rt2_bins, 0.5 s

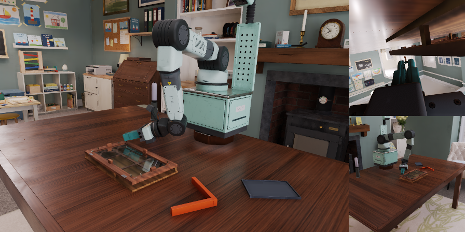R 400 -149 60, 48 -81 -34, 86 50 0, 6. Camera 949 649 395, -70 -67 -25, -70 71 3

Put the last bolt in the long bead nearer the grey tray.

0 128 128 124 128 128 128 255
